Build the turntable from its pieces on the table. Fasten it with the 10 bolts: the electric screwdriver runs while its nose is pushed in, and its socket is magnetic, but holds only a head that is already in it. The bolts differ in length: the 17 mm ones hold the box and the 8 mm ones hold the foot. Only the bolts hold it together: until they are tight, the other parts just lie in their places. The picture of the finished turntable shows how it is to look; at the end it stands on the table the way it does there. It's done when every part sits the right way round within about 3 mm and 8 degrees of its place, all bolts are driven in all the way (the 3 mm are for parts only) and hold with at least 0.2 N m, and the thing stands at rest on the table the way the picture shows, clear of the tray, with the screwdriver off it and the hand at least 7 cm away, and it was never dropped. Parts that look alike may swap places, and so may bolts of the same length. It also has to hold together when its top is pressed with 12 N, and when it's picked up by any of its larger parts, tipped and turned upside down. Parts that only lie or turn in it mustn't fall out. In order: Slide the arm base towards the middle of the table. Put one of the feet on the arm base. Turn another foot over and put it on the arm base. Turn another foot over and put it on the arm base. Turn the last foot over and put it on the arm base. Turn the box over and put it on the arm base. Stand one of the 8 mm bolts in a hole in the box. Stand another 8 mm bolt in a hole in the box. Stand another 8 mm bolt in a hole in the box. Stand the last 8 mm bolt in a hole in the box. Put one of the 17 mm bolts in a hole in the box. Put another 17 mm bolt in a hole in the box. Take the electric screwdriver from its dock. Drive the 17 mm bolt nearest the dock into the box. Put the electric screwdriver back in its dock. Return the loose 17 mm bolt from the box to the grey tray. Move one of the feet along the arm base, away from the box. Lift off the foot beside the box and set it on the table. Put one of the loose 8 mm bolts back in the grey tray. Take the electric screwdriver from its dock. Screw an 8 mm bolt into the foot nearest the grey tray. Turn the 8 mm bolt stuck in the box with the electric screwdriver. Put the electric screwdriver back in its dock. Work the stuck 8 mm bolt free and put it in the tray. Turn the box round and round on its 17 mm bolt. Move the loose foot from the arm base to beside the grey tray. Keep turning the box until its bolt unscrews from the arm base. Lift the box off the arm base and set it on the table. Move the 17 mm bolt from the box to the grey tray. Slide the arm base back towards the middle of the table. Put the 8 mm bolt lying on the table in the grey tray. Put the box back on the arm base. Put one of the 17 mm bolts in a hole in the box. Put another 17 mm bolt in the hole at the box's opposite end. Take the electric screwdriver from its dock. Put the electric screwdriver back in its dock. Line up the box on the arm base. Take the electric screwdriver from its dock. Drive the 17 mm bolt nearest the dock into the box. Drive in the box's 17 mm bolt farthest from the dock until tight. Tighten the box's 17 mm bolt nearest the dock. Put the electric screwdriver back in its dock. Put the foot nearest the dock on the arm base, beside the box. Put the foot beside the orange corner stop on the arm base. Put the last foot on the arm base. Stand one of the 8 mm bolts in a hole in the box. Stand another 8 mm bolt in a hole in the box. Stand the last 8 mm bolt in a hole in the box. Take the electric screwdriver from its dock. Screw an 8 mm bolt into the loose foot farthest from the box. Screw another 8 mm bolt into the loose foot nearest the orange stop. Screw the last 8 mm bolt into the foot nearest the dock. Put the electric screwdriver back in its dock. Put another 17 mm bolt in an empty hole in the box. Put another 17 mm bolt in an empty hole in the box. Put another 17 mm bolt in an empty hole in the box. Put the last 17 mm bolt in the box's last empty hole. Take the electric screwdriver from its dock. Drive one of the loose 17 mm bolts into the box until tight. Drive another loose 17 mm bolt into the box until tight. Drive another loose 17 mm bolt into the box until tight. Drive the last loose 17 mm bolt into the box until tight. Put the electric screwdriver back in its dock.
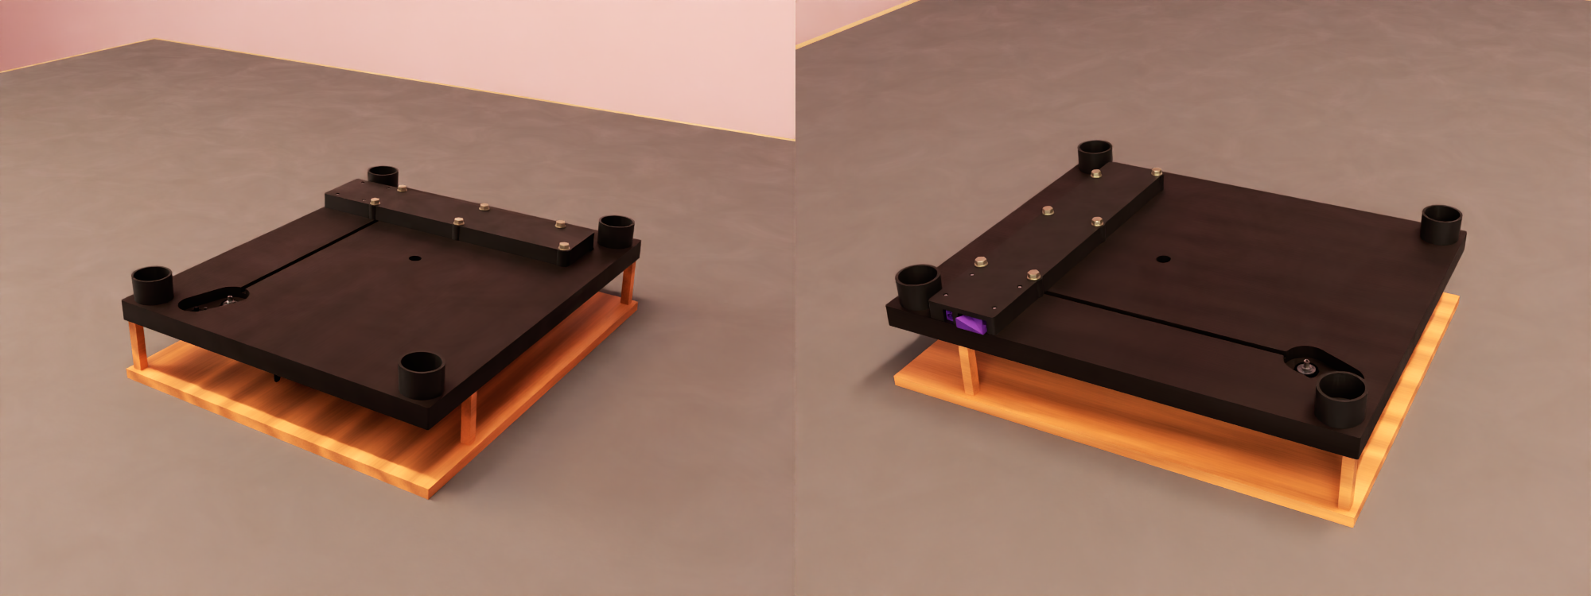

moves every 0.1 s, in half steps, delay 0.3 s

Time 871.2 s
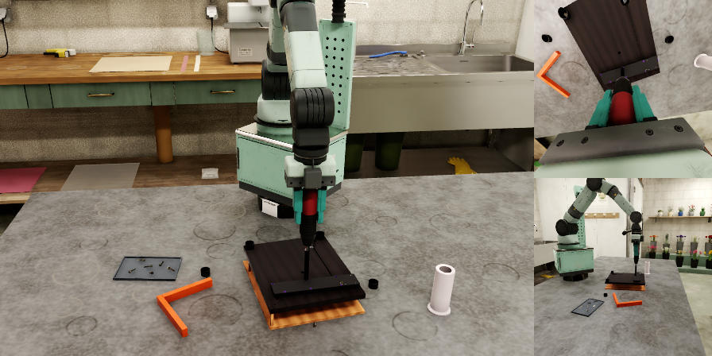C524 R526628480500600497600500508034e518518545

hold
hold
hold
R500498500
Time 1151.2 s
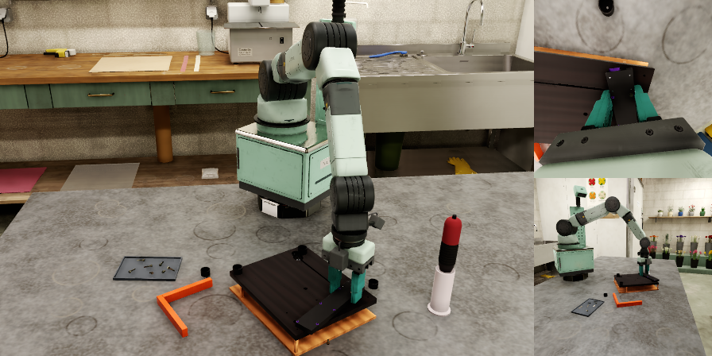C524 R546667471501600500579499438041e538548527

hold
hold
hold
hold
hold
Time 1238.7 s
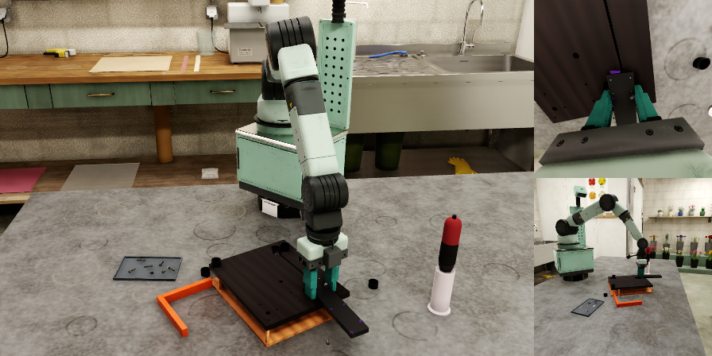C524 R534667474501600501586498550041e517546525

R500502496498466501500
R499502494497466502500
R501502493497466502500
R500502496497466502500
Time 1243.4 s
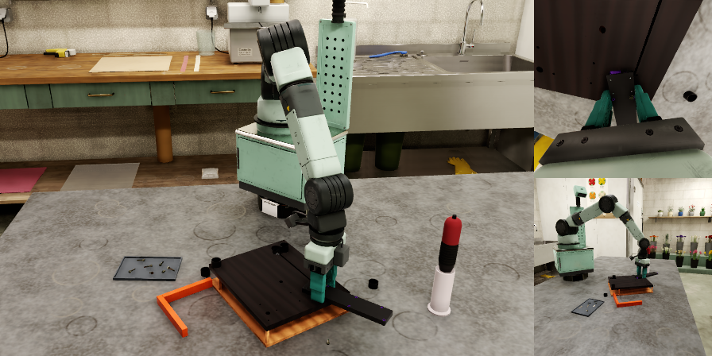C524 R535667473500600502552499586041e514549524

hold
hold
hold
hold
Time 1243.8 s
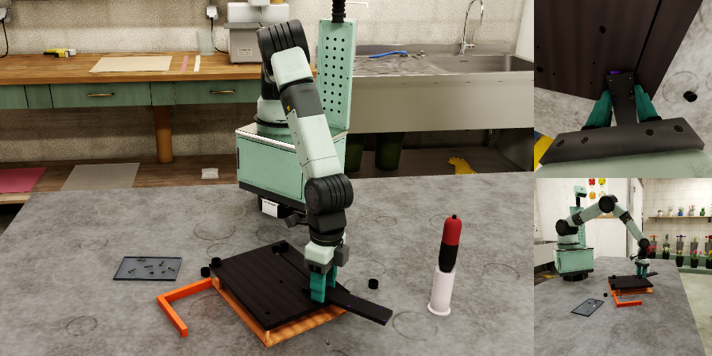C524 R535667473500600502552499586041e514549524

hold
hold
hold
hold
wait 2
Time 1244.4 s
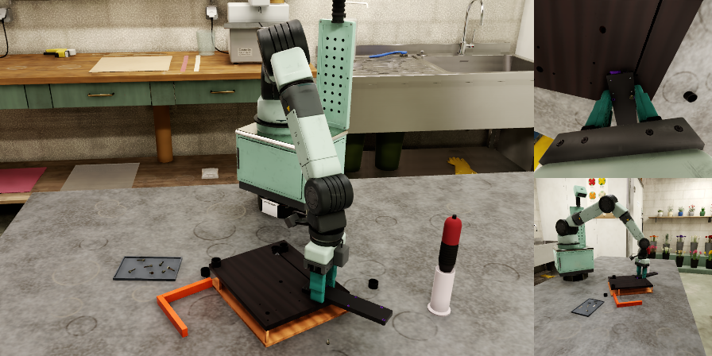C524 R535667473500600502552499586041e514549524

hold
hold
hold
hold
hold
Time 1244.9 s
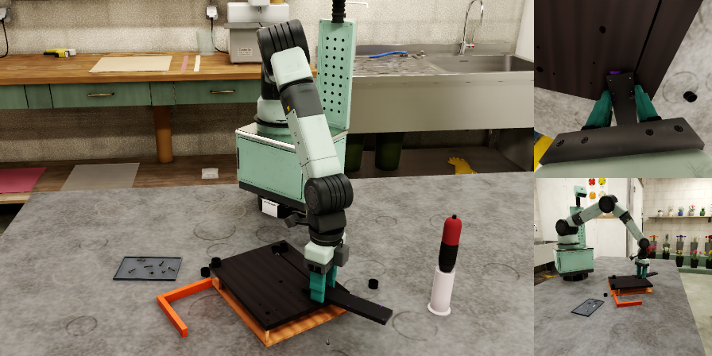C524 R535667473500600502552499586041e514549524

hold
hold
hold
hold
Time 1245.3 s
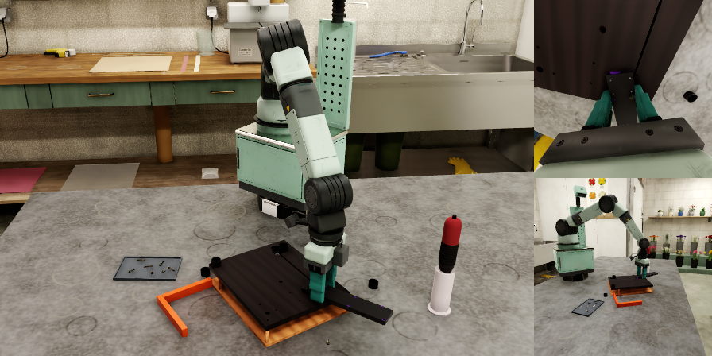C524 R535667473500600502552499586041e514548524

hold
hold
hold
hold
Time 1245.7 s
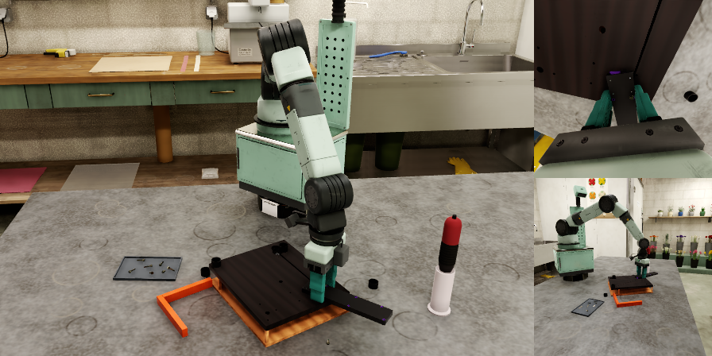C524 R535667473500600501552499585041e514548524

hold
hold
R499502498498496501500
R501502497498490501500
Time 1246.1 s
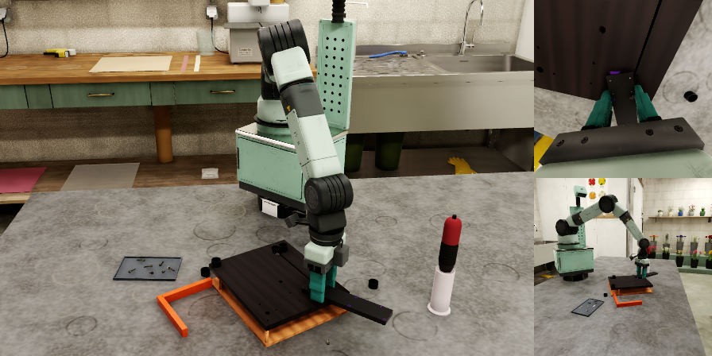C524 R535667473500600502552499585041e514548524

R501502497498482501500
R501502497498476501500
R503502496498468501500
R503502496498462501500
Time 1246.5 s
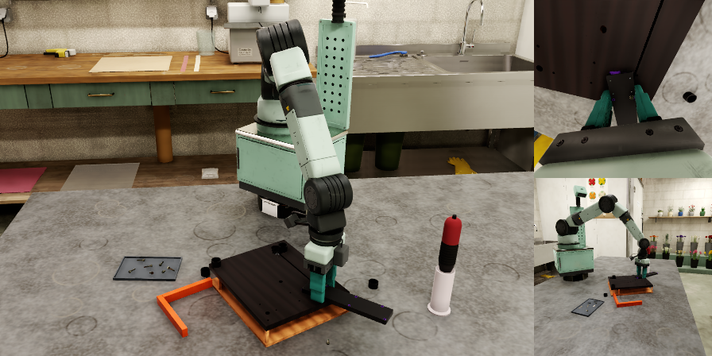C524 R535667473500600502547499588041e513549524

R503502496498458501500
R503500496498456501500
R503502496497456502500
R503502496496454500500
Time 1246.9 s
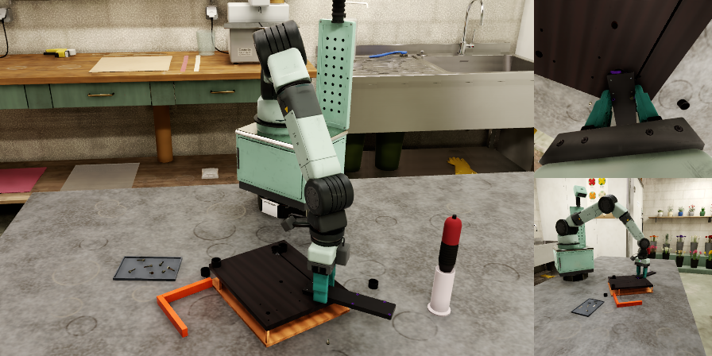C524 R536667473500600502530498595041e512549523

R503502496497464499500
R501502497497468499500
R501502497496472500500
R500502496496476500500
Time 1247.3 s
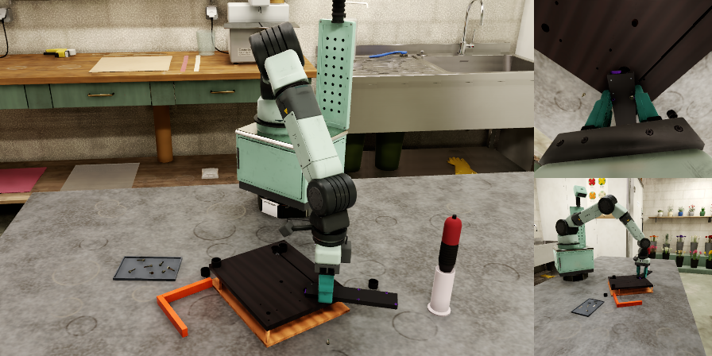C524 R536667473500600502507498600041e510551523

hold
R498500497497488499500
hold
hold
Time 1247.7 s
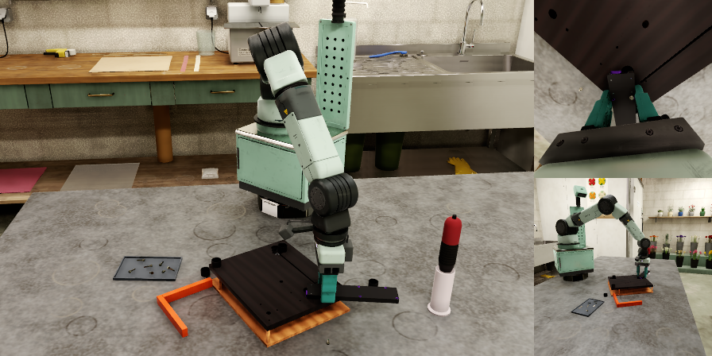C524 R537667473499600502497498600041e510551523

hold
hold
hold
hold
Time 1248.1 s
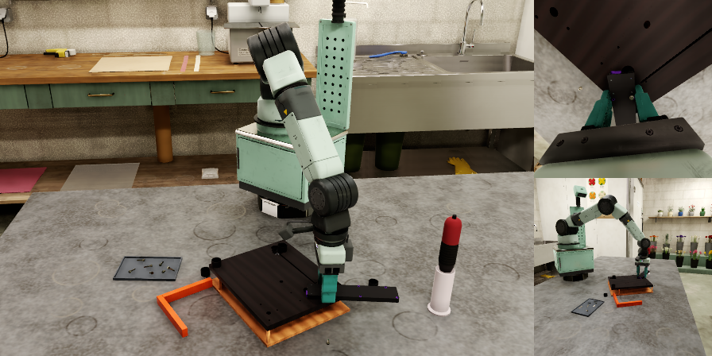C524 R537667473499600502496498600041e509551523

hold
hold
hold
hold
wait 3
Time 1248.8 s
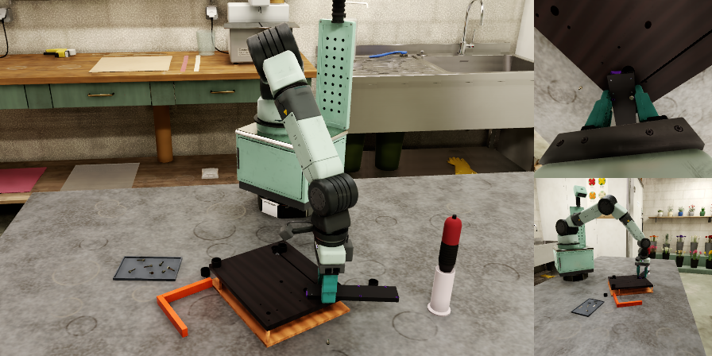C524 R537667473500600502495498600041e509551523

hold
hold
hold
hold
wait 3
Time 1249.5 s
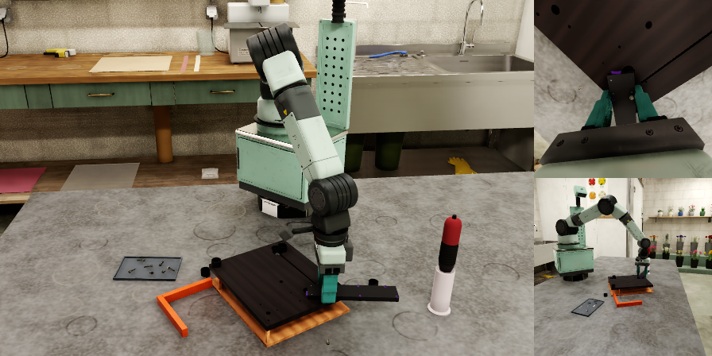C524 R537667473500600502494498600041e509551523

hold
R499502498497498499514
R499500498497498499513
hold
R499502498
R500496500
R500488500
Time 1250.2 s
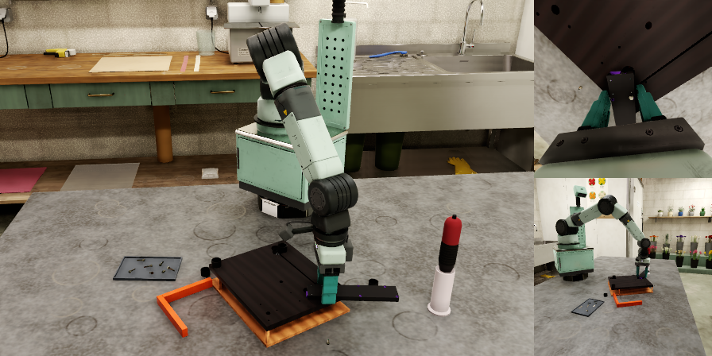C524 R536667473499600501493498600054e509551523

R504482500
R507480501
R507484501500508500500
R503492501500522500500
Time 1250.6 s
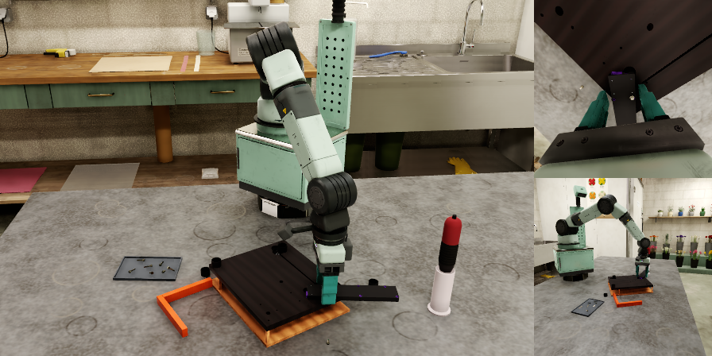C524 R536666473500600501493499600054e509549524

R500498500500544500500
R500500500500568500500
R502500499500586500500
R500500500500600500500
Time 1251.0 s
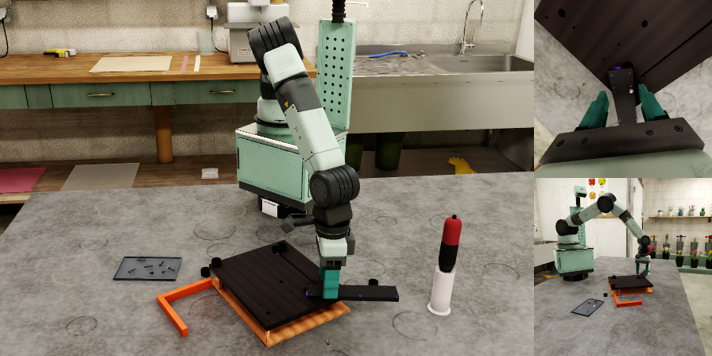C524 R537663473500600501509499600054e511547524

R500500500500606500500
R500500500500608500500
R500500500500608500500
R500500500500606500500
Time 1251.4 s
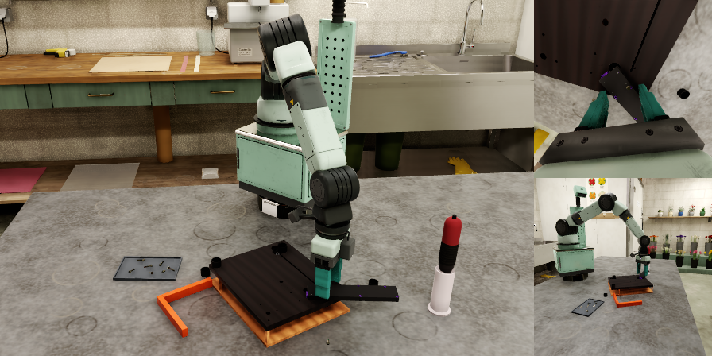C524 R537663473500600501562499578054e517545525

R500500500500608500500
R500500500500606500500
R500500500500608500500
R500500500500606500500
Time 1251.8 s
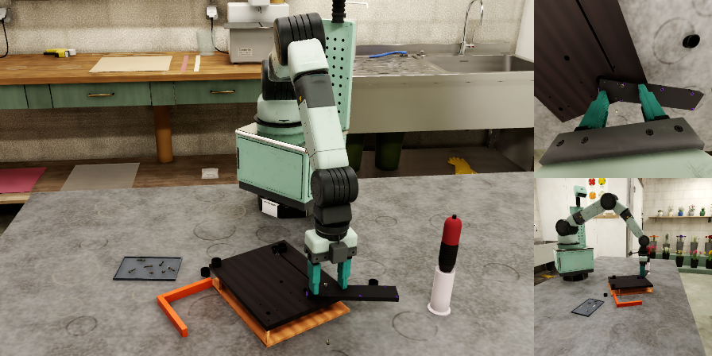C524 R537663473500600501600500503054e525544526

R500500500500608500500
R500500500500606500500
R500500500500602500500
R500500500500596500500
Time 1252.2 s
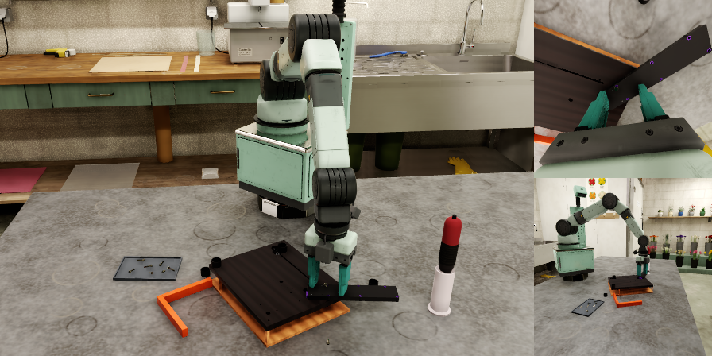C524 R537663473500600501573500432054e533544527

R500500500500580500500
R500500500500560500500
R498500501500540500500
hold
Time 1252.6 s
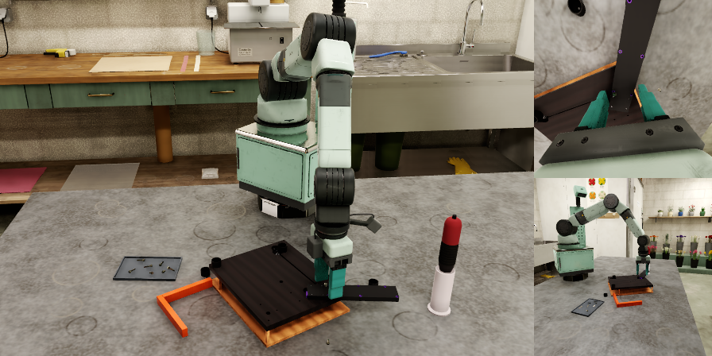C524 R537663473500600501521501402054e539545529

hold
hold
hold
hold
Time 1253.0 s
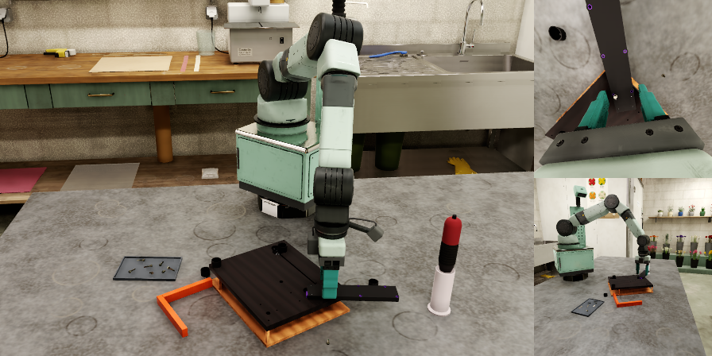C524 R537663473500600501498501400054e541545529

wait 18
R500502500500500500503
R500506500
R497514499
R497516499500500500497
R500514500
R500510500
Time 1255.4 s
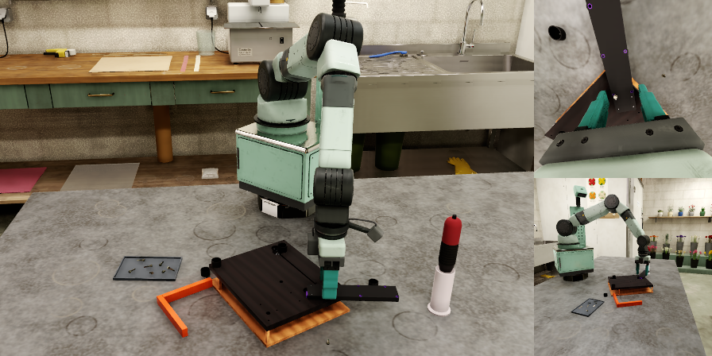C524 R537664473500600501498501400057e541546528

R500508500
hold
hold
R500500500500500500460
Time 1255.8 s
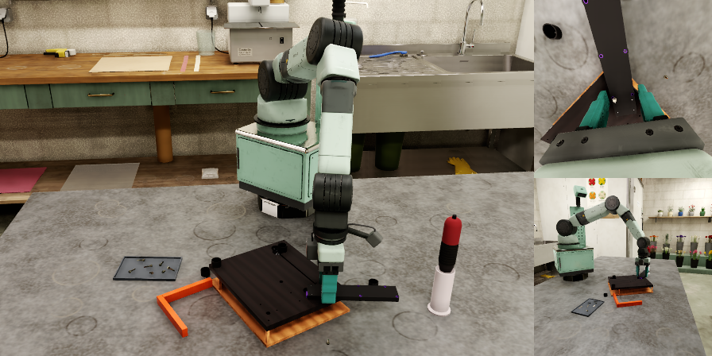C524 R537667473500600501498501400052e540548528

R500500500500500500460
R500500500500500500460
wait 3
R500500500500500500460
hold
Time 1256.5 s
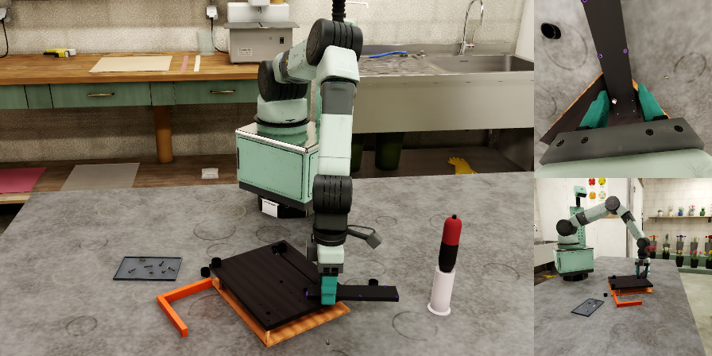C524 R537667473500600501498501400041e541548528

hold
hold
hold
hold
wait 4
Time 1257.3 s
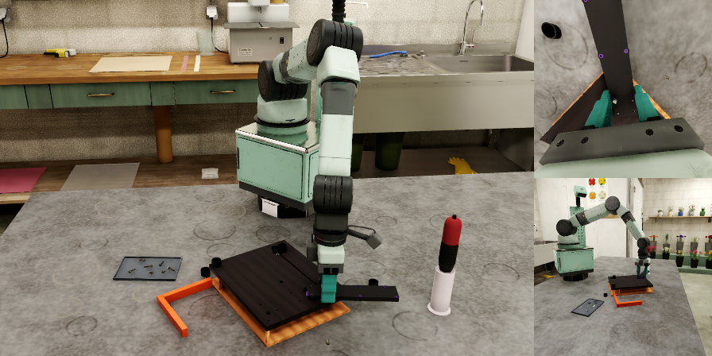C524 R537667473500600502498502400041e541548527

hold
hold
hold
hold
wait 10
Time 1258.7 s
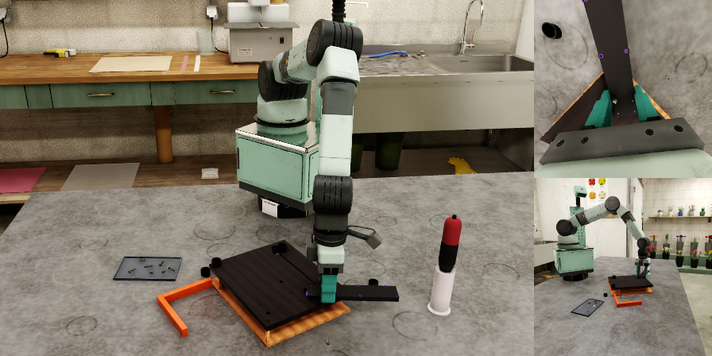C524 R537667473500600502498502400041e541548527

hold
hold
hold
hold
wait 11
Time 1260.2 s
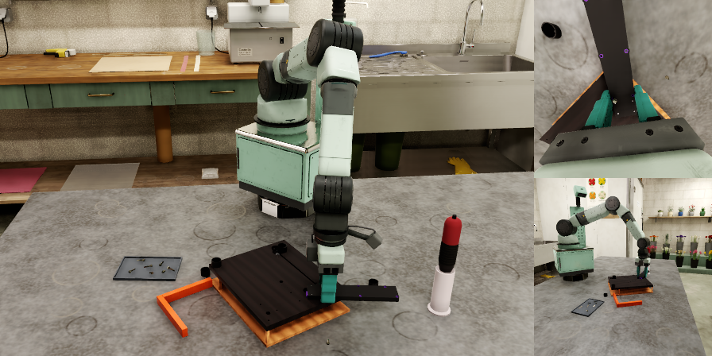C524 R537667473500600502498502400040e541548527

hold
hold
hold
hold
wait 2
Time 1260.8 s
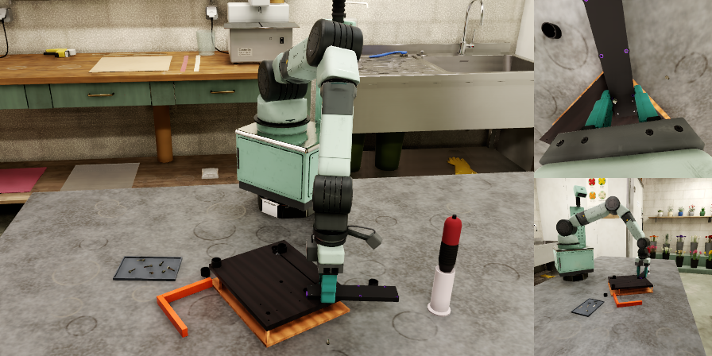C524 R537667473500600502498502400040e541548527

hold
hold
hold
hold
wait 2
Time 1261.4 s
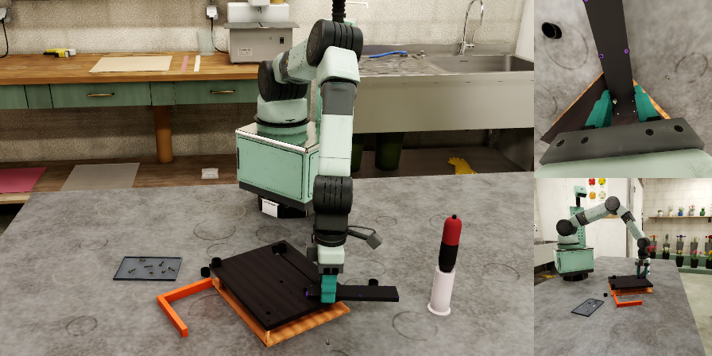C524 R537667473500600502498502400040e541549527

hold
hold
hold
hold
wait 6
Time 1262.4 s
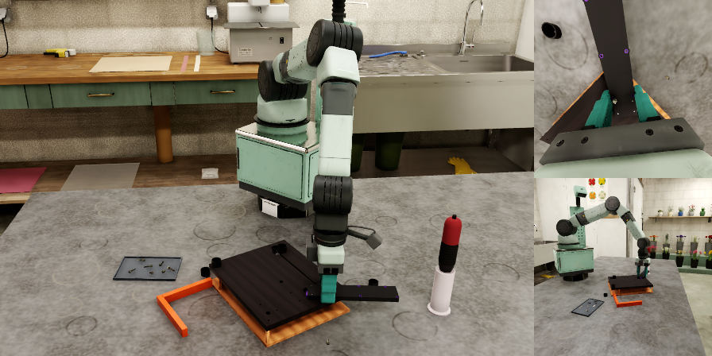C524 R537667473500600502498502400040e541549527

hold
R502498499497496499500
R502498499497490499500
R502498499498482501500
R502498499498476501500
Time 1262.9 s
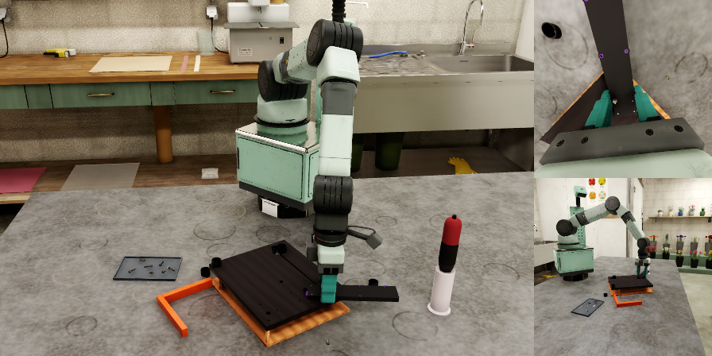C524 R537667473500600502499502400041e541548527

R502498499499470498500
R502498499499464498500
R503498498497460499500
R501498497497464499500
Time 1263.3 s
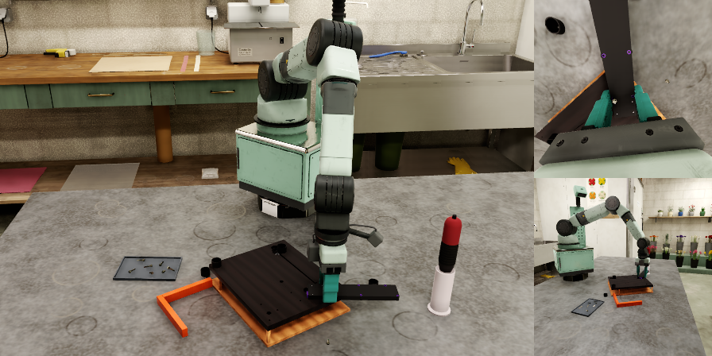C524 R538667473500600502508502400041e540548527

R501498497497462499500
R501498497497462499500
R502498499497462499500
R502498499499462498500
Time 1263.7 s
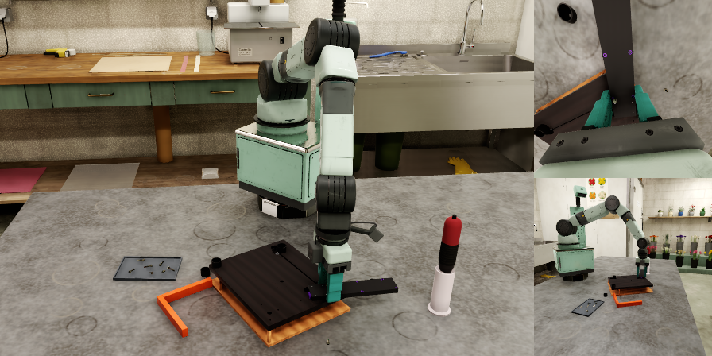C524 R538667474499600502532502405041e539547527

R500500500499462498500
R500498500497462499500
R497498499497462499500
R497498499497460499500
